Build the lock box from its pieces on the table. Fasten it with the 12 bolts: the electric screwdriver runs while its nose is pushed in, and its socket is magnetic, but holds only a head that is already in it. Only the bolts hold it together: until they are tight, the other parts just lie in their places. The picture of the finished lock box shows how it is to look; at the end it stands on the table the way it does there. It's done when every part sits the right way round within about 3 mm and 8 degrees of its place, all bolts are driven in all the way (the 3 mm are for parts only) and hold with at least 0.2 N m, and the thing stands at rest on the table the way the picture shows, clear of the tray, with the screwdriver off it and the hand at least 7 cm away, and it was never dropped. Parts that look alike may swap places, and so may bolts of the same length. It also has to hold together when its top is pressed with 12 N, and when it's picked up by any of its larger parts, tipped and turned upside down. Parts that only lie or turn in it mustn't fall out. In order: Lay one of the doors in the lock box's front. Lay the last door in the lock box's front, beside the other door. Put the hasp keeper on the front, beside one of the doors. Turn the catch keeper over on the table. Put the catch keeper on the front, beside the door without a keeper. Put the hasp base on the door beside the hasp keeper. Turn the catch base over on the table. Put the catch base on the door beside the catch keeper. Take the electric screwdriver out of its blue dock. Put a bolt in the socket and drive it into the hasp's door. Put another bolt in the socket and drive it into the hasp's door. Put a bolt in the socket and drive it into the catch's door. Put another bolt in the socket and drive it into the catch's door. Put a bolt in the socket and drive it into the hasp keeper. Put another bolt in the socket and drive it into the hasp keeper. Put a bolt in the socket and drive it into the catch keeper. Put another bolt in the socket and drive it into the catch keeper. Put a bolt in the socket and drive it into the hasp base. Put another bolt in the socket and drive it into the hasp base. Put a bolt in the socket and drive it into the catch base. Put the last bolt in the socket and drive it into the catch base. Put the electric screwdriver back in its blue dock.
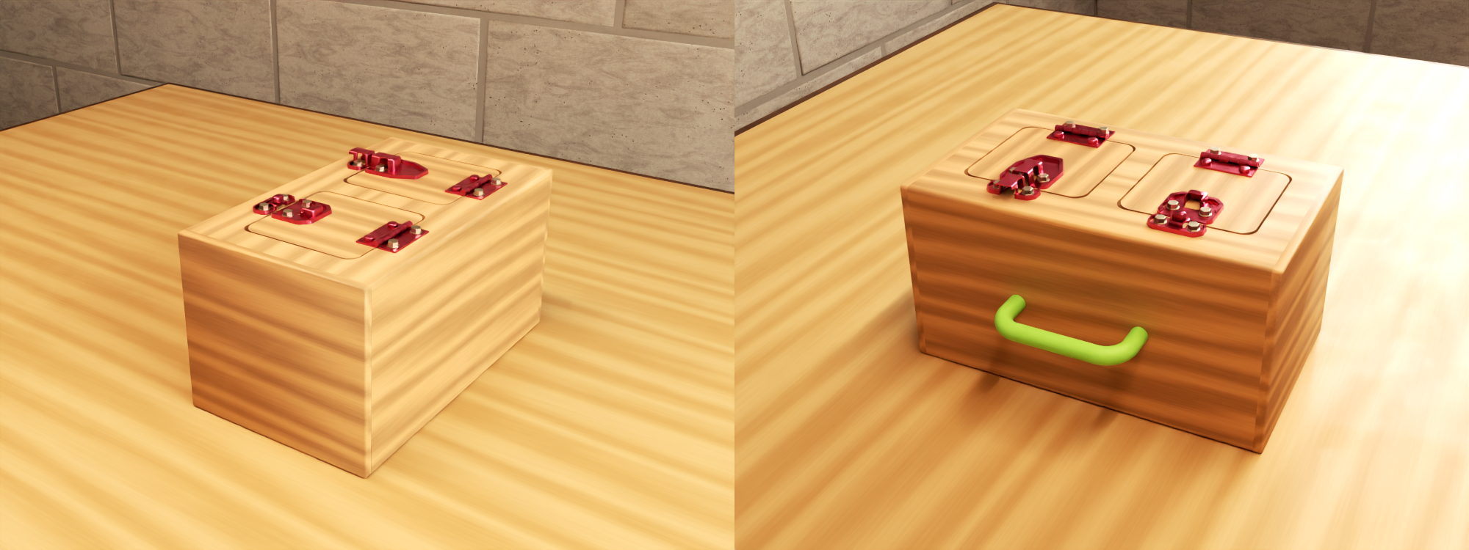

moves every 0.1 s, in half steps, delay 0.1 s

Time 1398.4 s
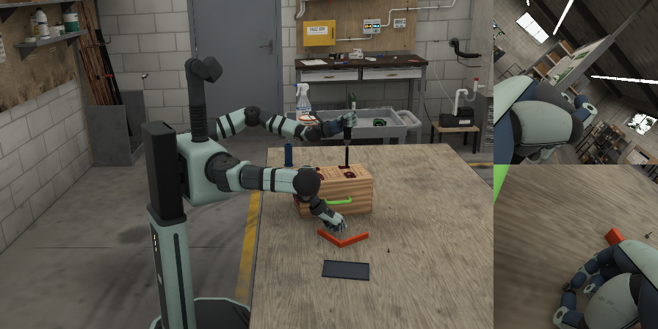C520 R572721666514596526589500455002t515529590i515550591m506536563r492534556e538647611 L593621697532470410411522460000t533446586i516470564m504472561r492474555e497630761

Rt500501501i500499500
R496502501t500502499i500498499m500500499
Rt500505498i500495498m500500498r500500498 Lr501489487
Rt500507497i501493497m500500497
Rm500500497r500500497
Rt500504499i500497499m500500497
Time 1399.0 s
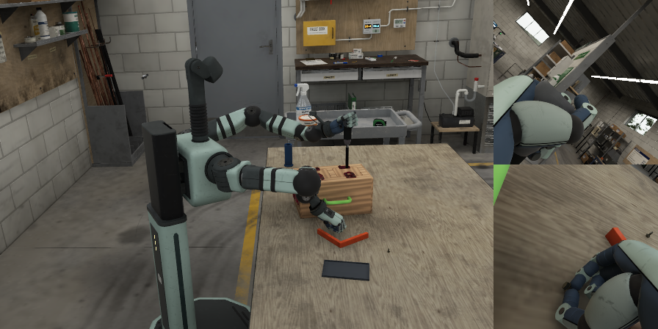C520 R572721666513596526589500455000t515533588i516546590m506536560r492534554e538647611 L593621697532470410411522460000t533446586i516470564m504472561r492474555e497630761

R496498501t500503500m500500497r500500498 Li501494478
Rt501504499i501496499r500500498
Rt501505498i501495498m500500497r500500498
Rr500500498
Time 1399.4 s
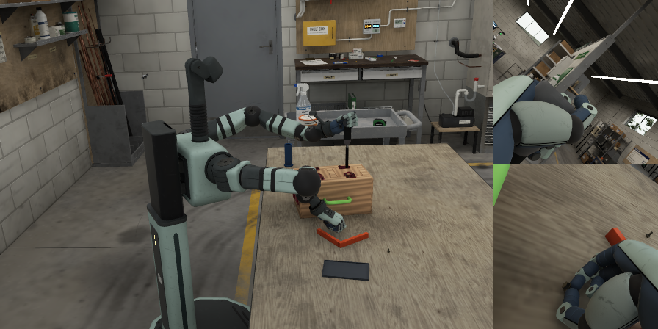C520 R572721666513596526589500455000t515534589i516546590m506537556r492534551e538647611 L593621697532470410411522460000t533446586i517470564m504472561r492474555e497630761

Rm500500497r500500498
Ri501495497r500500498
Rm500501498r500501498
Rt501506498i501494497
Rr500501499 Lm501490485
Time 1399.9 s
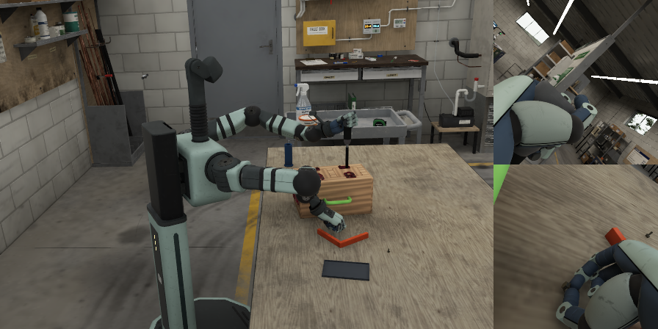C520 R572721666513596526589500455000t515534589i516546590m506537553r492534548e538647611 L593621697532470410411522460000t533446586i517470564m504472561r492474555e497630761

Rr500501499
Re503492508
Rr500501499
R496496501
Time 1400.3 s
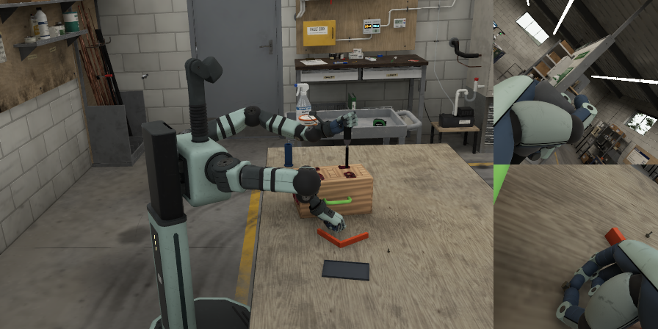C520 R572721666513596526589500455000t515534589i516546591m506538553r492536547e538646612 L593621697532470410411522461000t533446586i517470564m505472561r492474555e497630761

R498492501e504488505
R498488501
R497484503 Lt496490494
R496484501e499484504
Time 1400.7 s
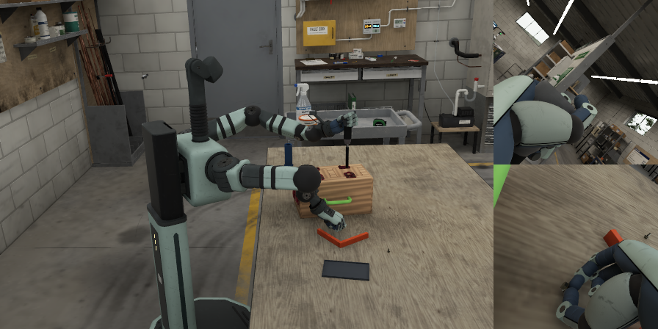C520 R572720666513596526589500455000t515534590i516546591m506538553r492536547e538644612 L593621697532470410411522460000t533446586i517470564m505472561r492474555e497630761

R498484501
R496490501
R496494499e502490506
hold
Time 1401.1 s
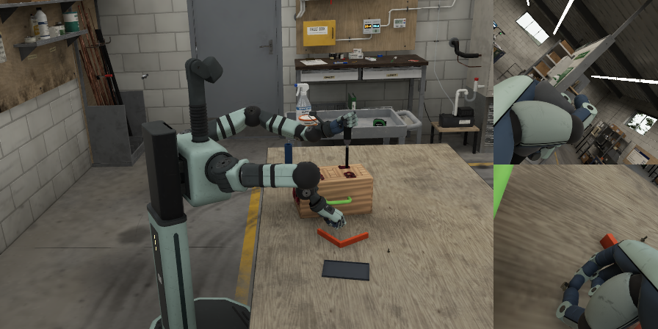C520 R572717666513596526589500455000t515534590i516546591m506538553r492536547e537640612 L593621697532470410411522461000t533446586i517470564m505472561r492474555e497630761

Li500493478
hold
Lm500490484
hold
hold
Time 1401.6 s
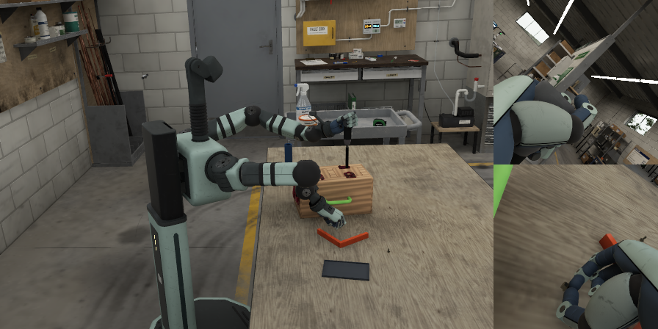C520 R572717666513596526589500455000t515534590i516546591m506538553r492536547e538640613 L593621697532470410411522460000t533446586i516470564m504472561r492474555e497630761

hold
hold
hold
hold
hold
hold
hold
hold
hold
Lm501490484
hold
hold
hold
hold
hold
hold
hold
hold
hold
hold
Li501494478
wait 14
Lm500490484
hold
hold
hold
hold
Li500493478
hold
hold
hold
hold
hold
hold
hold
hold
hold
hold
L496496501
L496492501
R497496503 L494488502
R497492503e501486508 L493478498500502500500
R498490501 L490472491500504500500m501490484
R500488500502500499500e494488496 L482462479502506499500
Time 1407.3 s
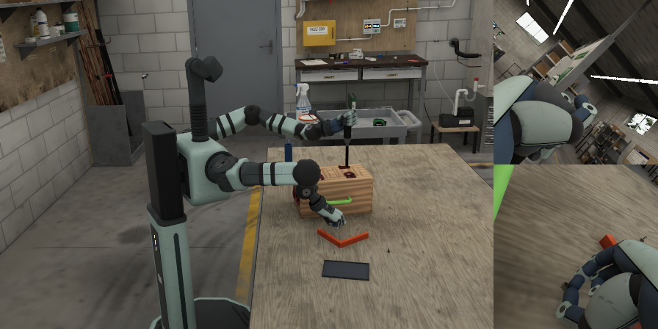C520 R572717666513596526589500455000t515534590i516546591m506538553r492536547e537639613 L593619697532470410411522461000t533446586i516470564m504472561r492474555e496629761

R502486499504498499500 L475456464502510499500
R504482501509496495500e483496474 L470454453501512502500
R509480501513494494500 L465452446501514502500
R509476503515492493500 L460452444502514499500
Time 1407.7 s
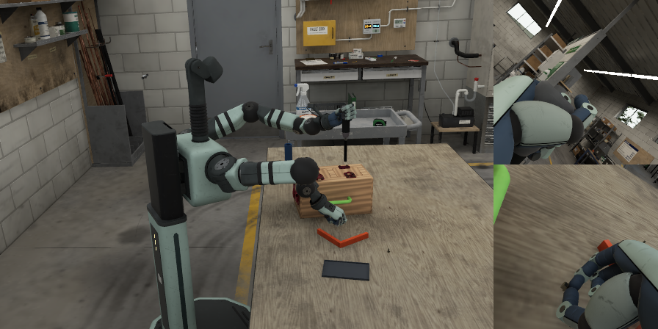C520 R573714667515594531590500457000t515534590i516546591m506538553r492536547e534637608 L588610688525470408408522468000t533446586i516470564m505472561r492474555e494623759

R512476504518490492500 L459452442502514499500
R514476504520490491500 L462454443500516500500
R516476503520490491500t501506497 L463456447500516500500
R516476503521490493500 L466460455502514499500i501494478
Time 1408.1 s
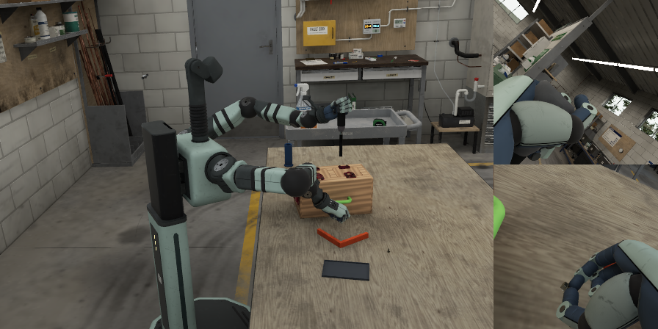C520 R576710667517589542593500462000t515534590i516546591m506538553r492536547e527642598 L581601677516470406405522477000t533446586i516470564m505472561r492474555e493619755

R516476503519492494500 L470464461502510499500
R516474503519492494500 L478472473500508500500
R514474504521490493500 L486482484
R514476504521490493500 L492490494
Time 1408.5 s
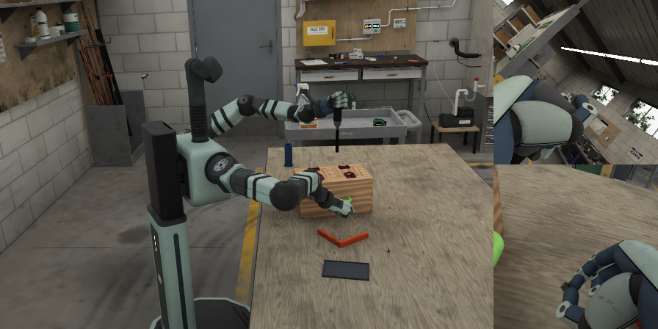C520 R580704668518580557595501469000t515534590i516546591m506538553r492536547e516651588 L575594668507470405403522486000t533446586i517470564m505472561r492474555e492616751

R514476504521490493500
R515476506521490493500
R516476503520490496500 Lr500489487
R518476502520492496500
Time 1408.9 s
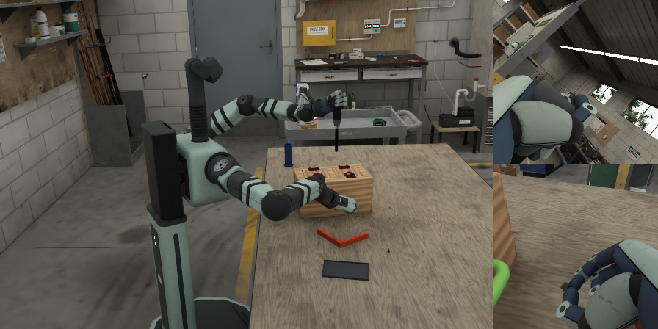C520 R584700669517571568597500476000t515534590i516546591m506538553r492536547e512654586 L575593668507470405404522486000t533446586i517470564m505472561r492474555e492615751

R516474503521492495500
R514478504521490495500
R512478504520490496500
R506478506520492497500
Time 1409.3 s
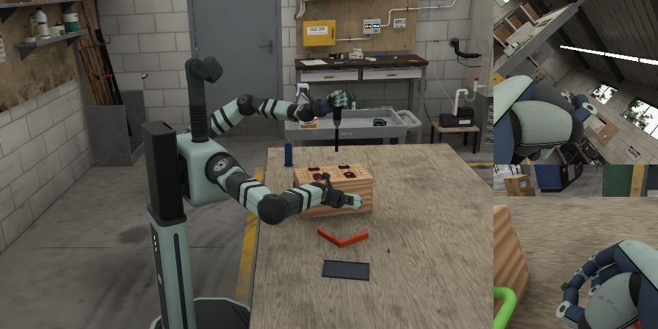C520 R587694670514559579598500482000t515534590i516546591m506538553r492536547e509656584 L575593668507470405404522486000t533446586i517470564m505472561r492474555e492615751

R500476506522492497500
R492476507522490497500
R485478507520490497500 Lr501489487
R482478508520490497500
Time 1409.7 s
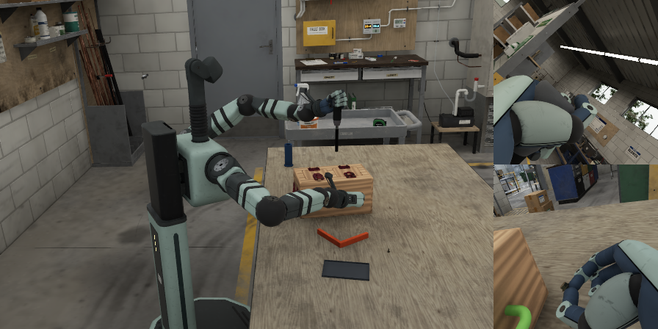C520 R588690672510546588599500489000t515534590i516546591m506538553r492536547e508658584 L575594668507470405404522486000t533446586i517470564m505472561r492474555e492615751

R482476508521492499500
R482476510521492499500
R482476510521490499500
R482478508521490499500
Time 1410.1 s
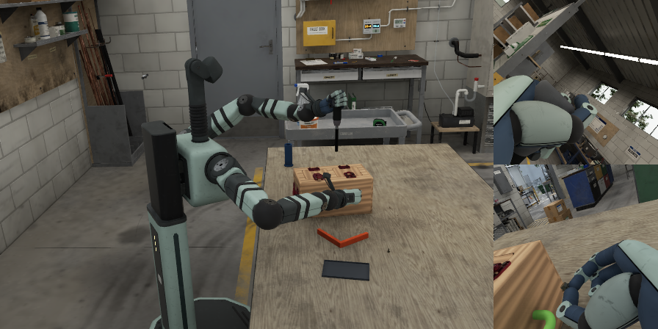C520 R584684674503531595600500496000t515534590i516546591m506538553r492536547e505659582 L575593668507470405404522486000t533446586i517470564m505472561r492474555e492615751

R484478508521490499500
R484478508521490499500 Li500493478
R482478508522490501500
R482478508522492501500
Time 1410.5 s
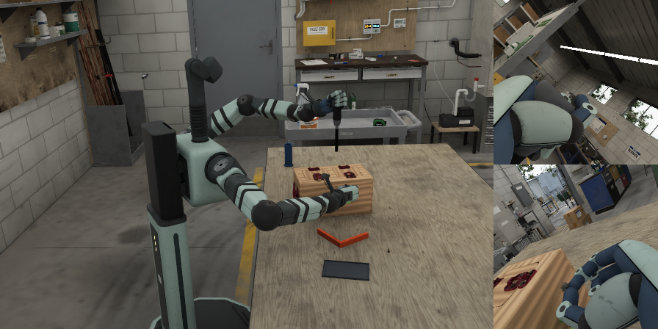C520 R581679676496515599600500504000t515534590i516546591m506538553r492536547e505660582 L575593668507470405404522486000t533446586i516470564m505472561r492474555e492615751

R482478508520492502500 Lm500490484
R482476510520490502500
R482476510522490501500
R482476510522490501500
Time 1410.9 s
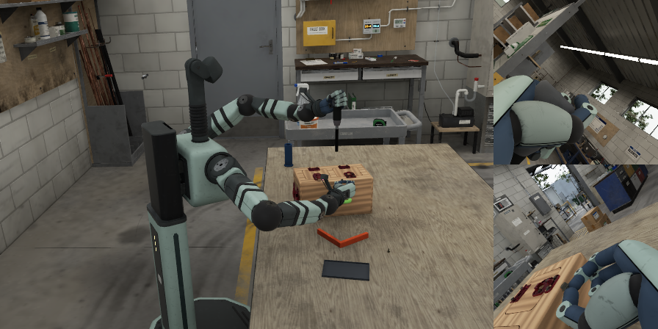C520 R578674678489500599599500511000t515534590i516546591m506538553r492536547e506660583 L575593668507470405404522486000t533446586i516470564m504472561r492474555e492615751

R480476511520490502500
R482478510518492502500
R485482507516494503500
R489488506511494503500
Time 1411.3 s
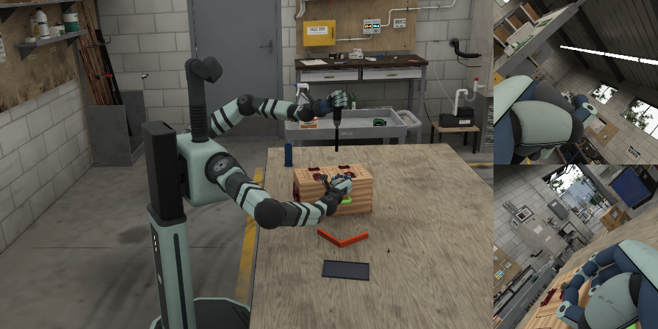C520 R575670679484487598599500516000t515534590i516546591m506538553r492536547e507659584 L575594668507470405404522486000t533446586i516470564m504472561r492474555e492615751

R491490505507496502500
hold
R496496501502500499500
hold
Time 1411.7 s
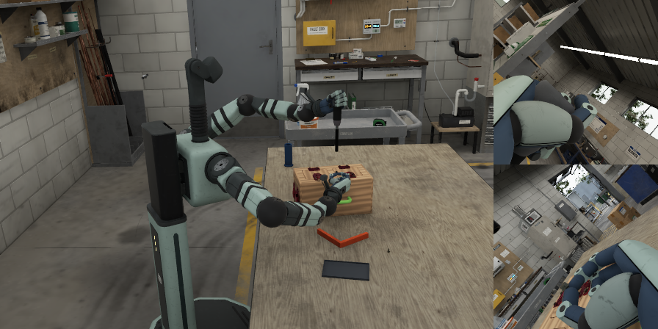C520 R573668680481481596598500519000t515534590i516546591m506538553r492536547e509658584 L575594668507470405404522486000t533446586i516470564m504472561r492474555e492615751

hold
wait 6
Li501494478
Ri501495497
Lm501490485
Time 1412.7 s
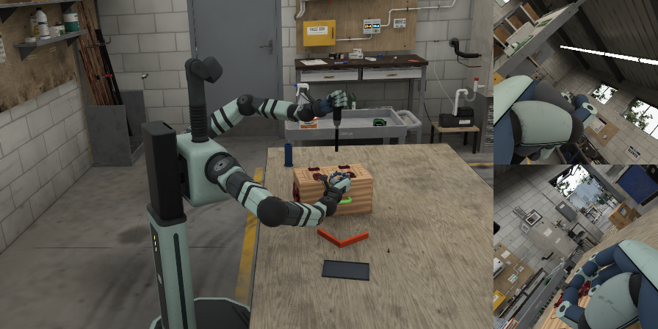C520 R574668680481481596598500519000t515534590i516546591m506538553r492536547e509658584 L575593668507470405404522486000t533446586i516470564m504472561r492474555e492615751

hold
hold
Rt500505496
hold
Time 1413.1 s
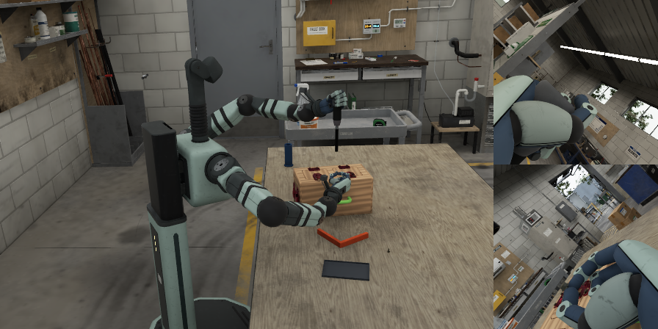C520 R574668680481481596598500519000t515534590i517546591m506538553r492536547e509658584 L575593668507470405404522486000t533446586i517470564m505472561r492474555e492615751

hold
hold
hold
hold
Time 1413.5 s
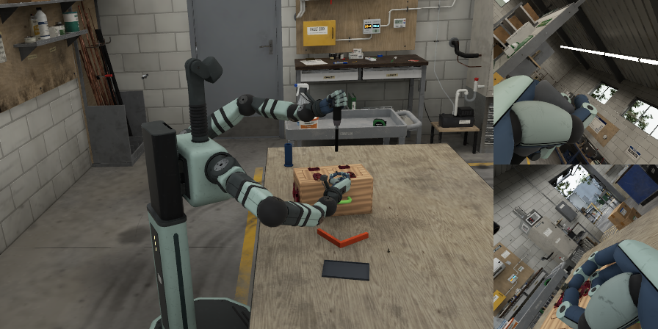C520 R574668680481481596598500519000t515534589i517546591m506538553r492536547e509658584 L575593668507470405404522486000t533446586i517470564m505472561r492474555e492615751

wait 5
Rt501506497
hold
L496498499
L496506499m500490484
R496498501502500499500 L496516501
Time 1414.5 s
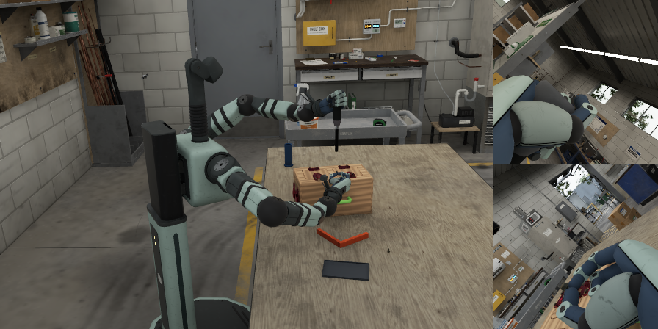C520 R574668680481481596598500519000t515534589i517546591m506538553r492536547e509658584 L575594667507470405404522486000t533446586i517470564m505472561r492474555e492616751

R496498501504500501500 L497532503
R496498501504500501500 L497546503
R496498501504500501500 L497554503
L496556501502502499500i500493478
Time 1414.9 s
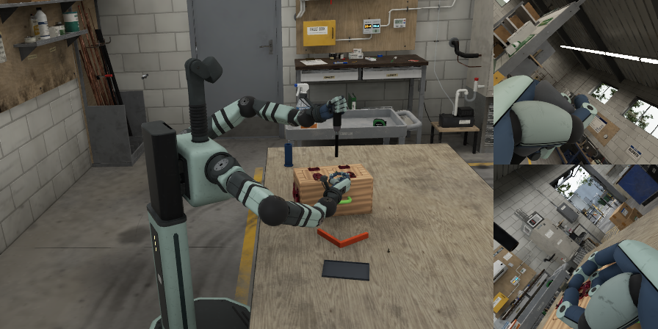C520 R573668680481478596598500519000t515534589i517546591m506538553r492536547e511657585 L575602668507470405404522486000t533446586i517470564m504472561r492474555e494619752

L496546499
R498496501502500499500 L496530499m501490484
L496516499
L496508501
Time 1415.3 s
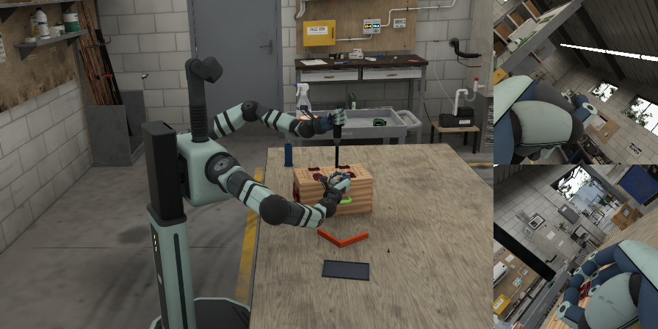C520 R574668680481477595598500519000t515534589i517546591m506538553r492536547e511657585 L575611668506470405403522487000t533446586i516470564m504472561r492474555e495623752

hold
hold
hold
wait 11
R497496503508502499500
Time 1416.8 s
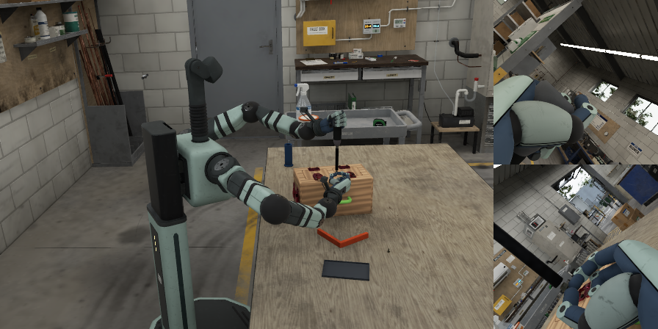C520 R574668680481477595598500519000t515534589i517546591m506538553r492536547e512657586 L575612668506470405403522487000t533446586i516470564m505472561r492474555e496623752

R497496505518504498500
R497498505525506498500 Li501494478
R497496505523506499500
R495496504515502499500
